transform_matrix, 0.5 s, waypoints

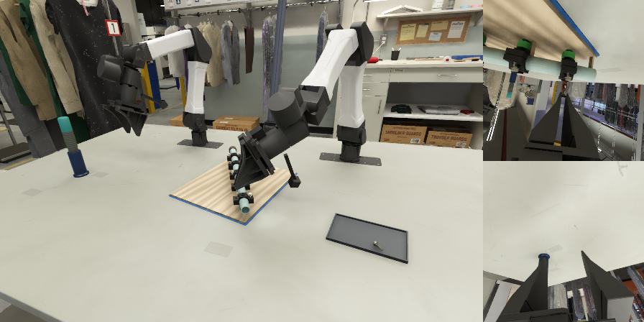R 312 -402 127, 40 -12 -91, 31 95 0, 61. L 480 56 83, 44 -76 -48, 87 50 1, 8. Camera 971 268 381, -84 -35 -41, -37 93 -4
right matrix: -0.866 0.305 0.396 0.312 0.279 0.952 -0.124 -0.402 -0.415 0.003 -0.910 0.127; gripper: 0.061
left matrix: -0.230 0.867 0.443 0.480 0.423 0.499 -0.756 0.056 -0.876 0.014 -0.481 0.083; gripper: 0.008

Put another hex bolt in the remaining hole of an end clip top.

right matrix: -0.867 0.303 0.395 0.313 0.276 0.953 -0.125 -0.402 -0.415 0.001 -0.910 0.127
left matrix: -0.230 0.867 0.443 0.479 0.423 0.499 -0.756 0.054 -0.876 0.014 -0.481 0.079; gripper: 0.000
